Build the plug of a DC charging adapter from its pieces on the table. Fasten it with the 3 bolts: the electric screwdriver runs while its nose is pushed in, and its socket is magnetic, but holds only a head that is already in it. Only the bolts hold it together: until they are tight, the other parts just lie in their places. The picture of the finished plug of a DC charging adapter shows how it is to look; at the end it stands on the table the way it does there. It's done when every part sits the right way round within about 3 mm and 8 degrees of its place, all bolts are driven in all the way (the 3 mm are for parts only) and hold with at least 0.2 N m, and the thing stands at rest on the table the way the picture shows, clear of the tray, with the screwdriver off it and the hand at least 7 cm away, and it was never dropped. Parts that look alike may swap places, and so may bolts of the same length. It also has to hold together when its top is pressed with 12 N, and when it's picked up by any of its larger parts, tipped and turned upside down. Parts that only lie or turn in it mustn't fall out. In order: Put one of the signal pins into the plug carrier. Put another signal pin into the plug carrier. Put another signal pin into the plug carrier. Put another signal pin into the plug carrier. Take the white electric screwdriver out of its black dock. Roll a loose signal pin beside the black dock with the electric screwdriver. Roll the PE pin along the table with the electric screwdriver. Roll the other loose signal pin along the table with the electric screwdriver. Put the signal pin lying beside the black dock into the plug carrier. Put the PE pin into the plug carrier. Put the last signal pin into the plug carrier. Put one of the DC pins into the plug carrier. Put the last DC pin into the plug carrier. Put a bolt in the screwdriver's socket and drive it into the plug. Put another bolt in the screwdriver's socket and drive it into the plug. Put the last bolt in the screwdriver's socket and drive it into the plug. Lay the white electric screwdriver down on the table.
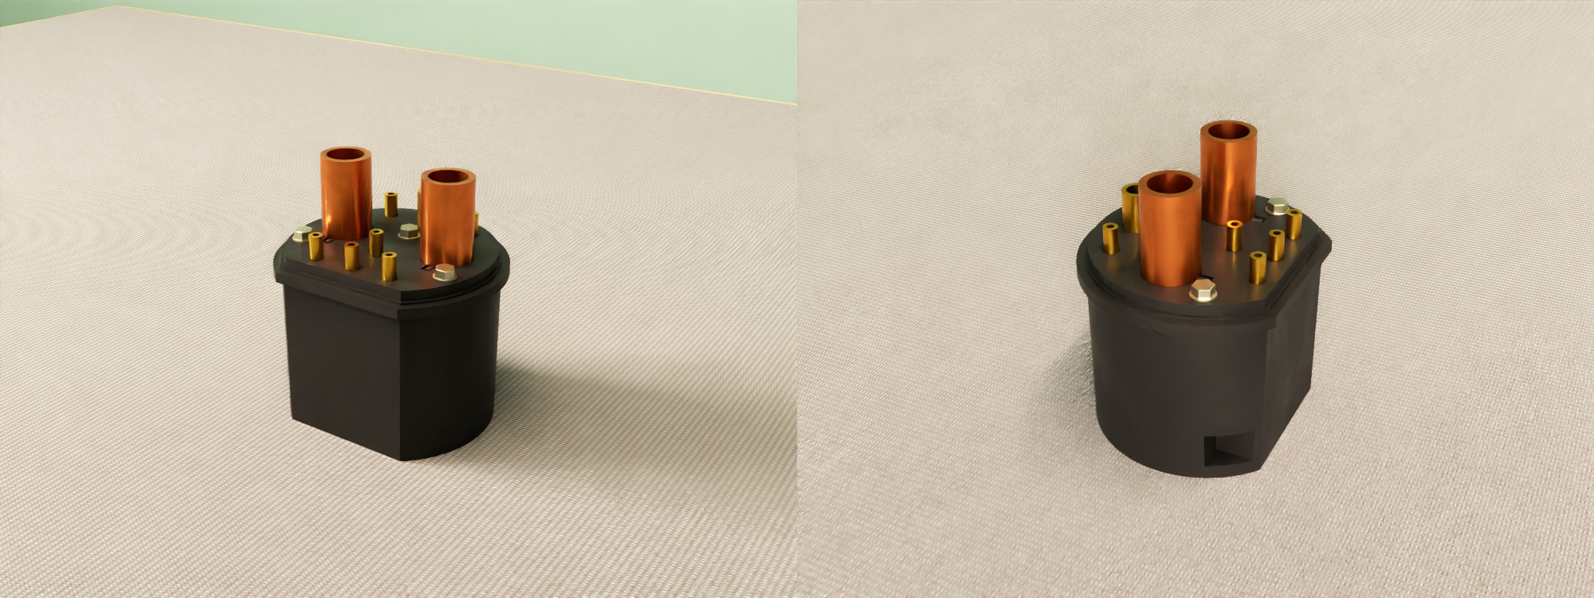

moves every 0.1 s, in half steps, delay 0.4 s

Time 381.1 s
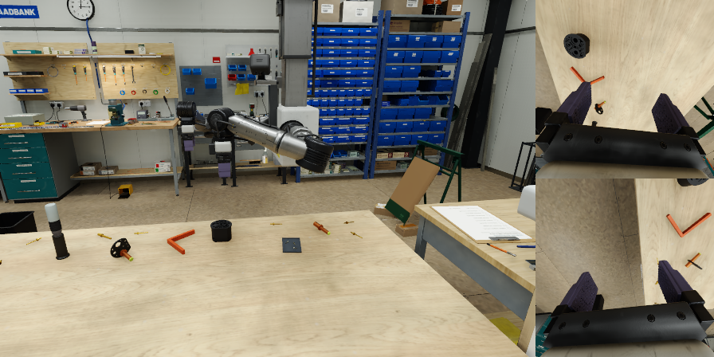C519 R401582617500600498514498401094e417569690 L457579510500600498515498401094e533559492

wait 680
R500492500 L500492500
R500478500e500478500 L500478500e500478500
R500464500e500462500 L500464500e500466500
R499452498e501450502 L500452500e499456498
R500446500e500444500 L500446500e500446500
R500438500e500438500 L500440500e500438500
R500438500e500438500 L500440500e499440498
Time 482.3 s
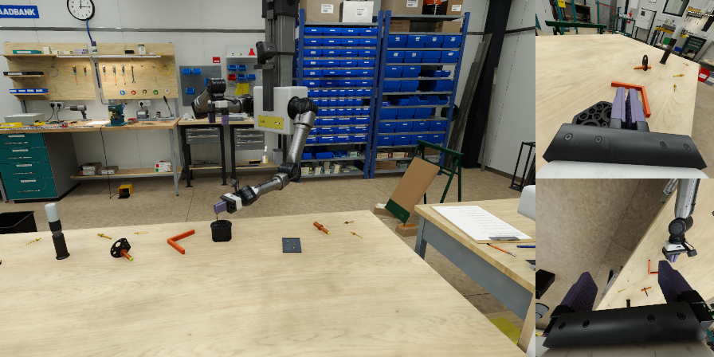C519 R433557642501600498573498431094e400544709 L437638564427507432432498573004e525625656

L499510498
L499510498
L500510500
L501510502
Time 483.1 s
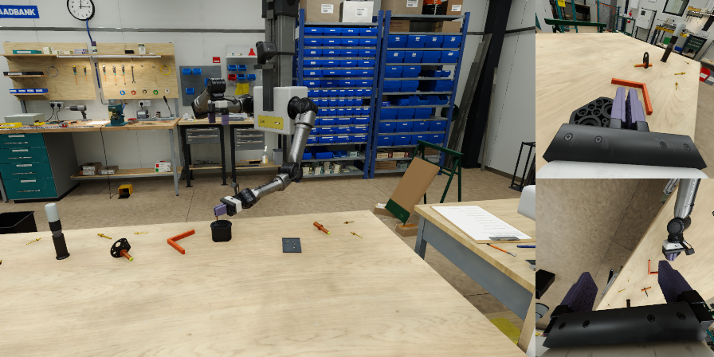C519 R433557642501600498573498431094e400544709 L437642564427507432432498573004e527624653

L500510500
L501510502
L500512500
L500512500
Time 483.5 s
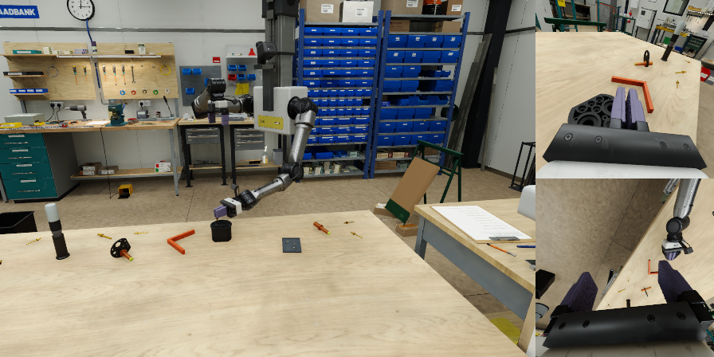C519 R433557642501600498573498431094e400544709 L437645564427507432432498573004e528623651

L500508500
L498504501
L500504500
L500504500
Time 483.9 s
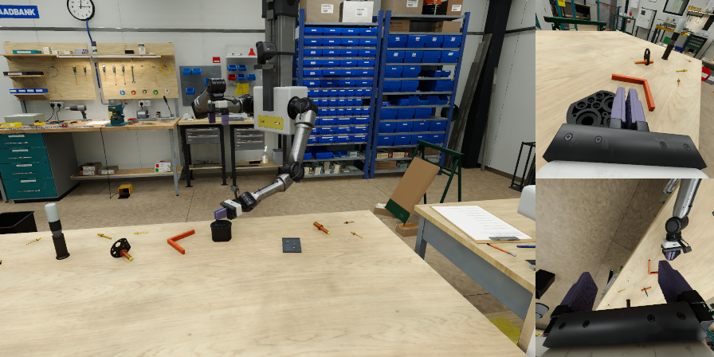C519 R433557642501600498573498431094e400544709 L437647564427507432432498573004e529622649

L500504500
L500504500
hold
hold
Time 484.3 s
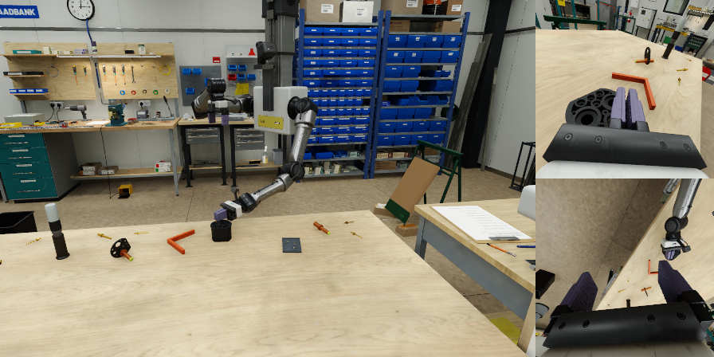C519 R433557642501600498573498431094e400544709 L437648564427507432432498573004e529622648

hold
hold
hold
L500500500500500500514
L500500500500500500505
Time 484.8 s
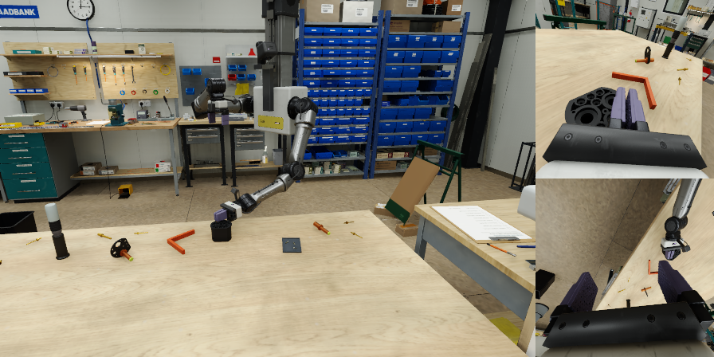C519 R433557642501600498573498431094e400544709 L437649564427507432432498573004e529622648

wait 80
L500498500
L497490499
L498478501
L508466510
L522460520502502499530
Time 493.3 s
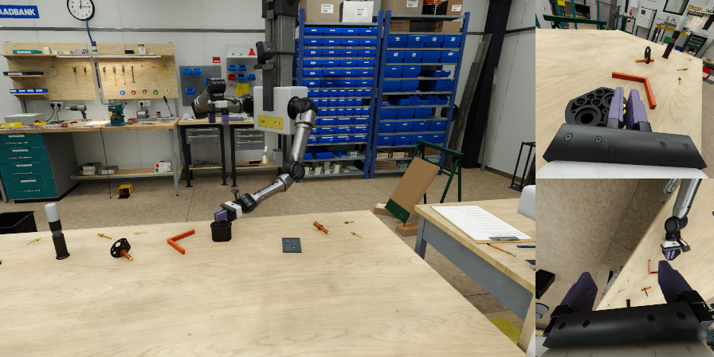C519 R433557642501600498573498431094e400544709 L437649564427507432432498573009e529622648

L546462529503506496500e514538570
L568466531505510493500
L578476521511518487500e566522523
L577486507514524483500
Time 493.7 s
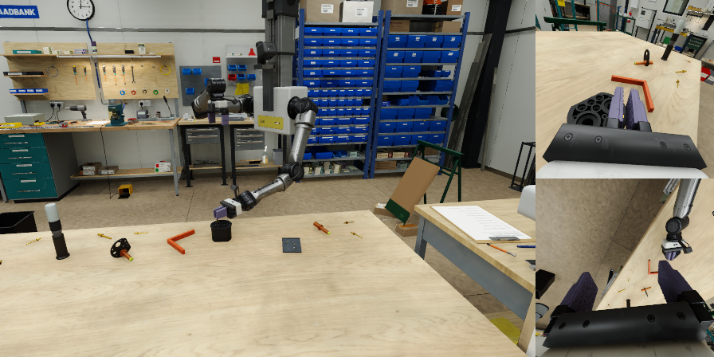C519 R433557642501600498573498431094e400544709 L437644565427507432432498573009e528624652

L579490497514528481500
L577492498513528479500
L579492502513528479500
L580492503512528477500
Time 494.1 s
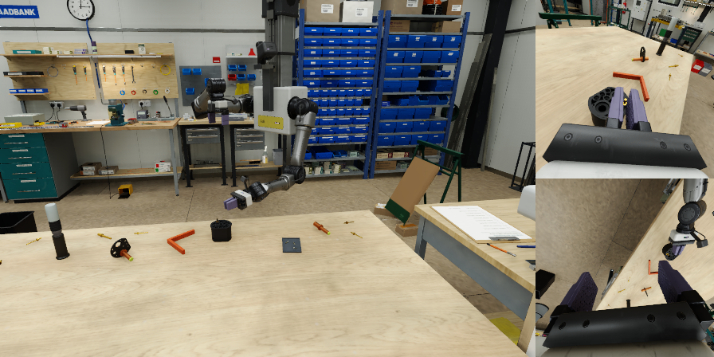C519 R433557642501600498573498431094e400544709 L450637571422515439438498578009e535631664

L583490502512528477500
L585488501511528475500
L583492502510528476500
L580498503507528476500
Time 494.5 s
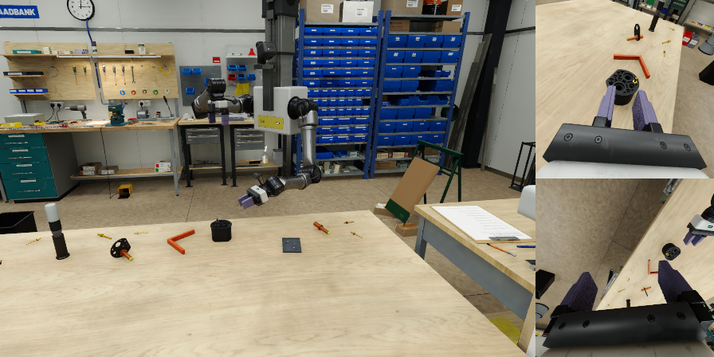C519 R433557642501600498573498431094e400544709 L468635571416533457454499589034e555628655

L582502503507528476500
L584504499507528476500
L586508498504528475500
L587510500501528474500
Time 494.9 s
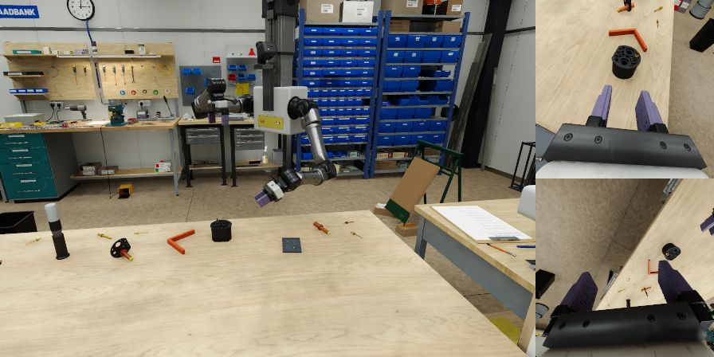C519 R433557642501600498573498431094e400544709 L486633571417550477473498596039e573620646

L588510501501528474500
L588512501501528474500
L585516501499528473500
L584520499497526474500
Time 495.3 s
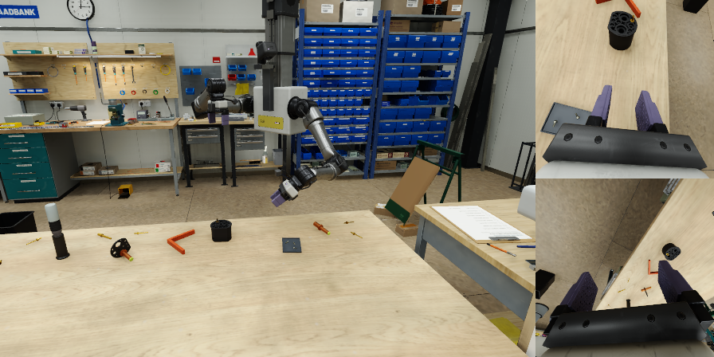C519 R433557642501600498573498431094e400544709 L504634571425566496493498600039e585611640

L586522498495526475500
L587524500495528475500
L589524499493528474500
L588524497491526475500
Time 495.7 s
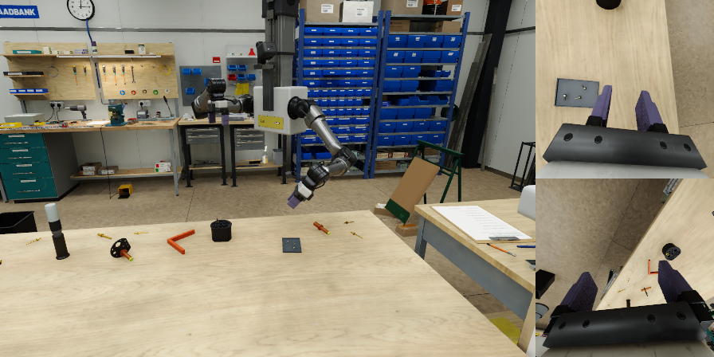C519 R433557642501600498573498431094e400544709 L523636571440579510513498599039e594602636

L588526497491526475500
L588528497491526475500
L585530496489526476500
L585532496487528477500
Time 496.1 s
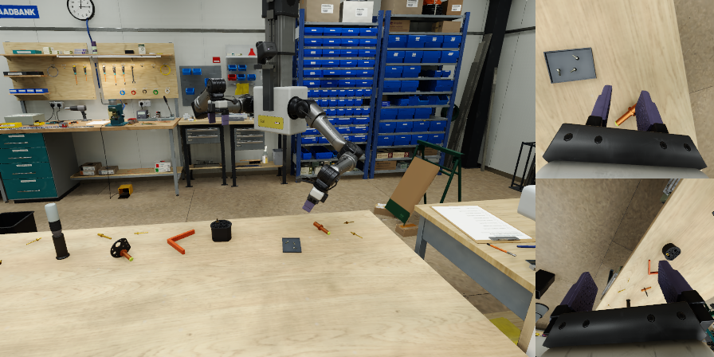C519 R433557642501600498573498431094e400544709 L542641570458589516533498594039e601594635

L585532496487528480500
L583530497485526481500
L580528496485524481500
L575524495486524483500
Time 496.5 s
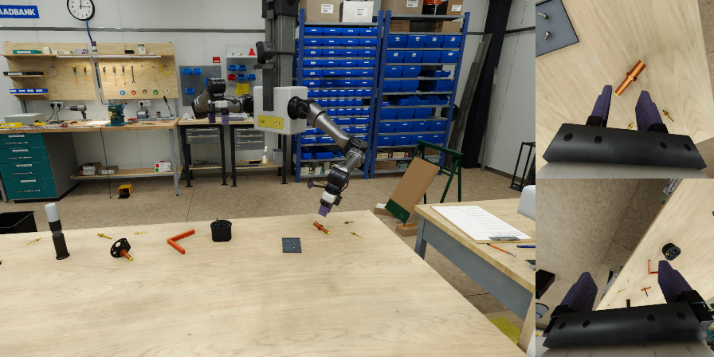C519 R433557642501600498573498431094e400544709 L561647569478596516550498586039e606588635

L557518496488518486500
L536512498491512491500
L516506500
hold
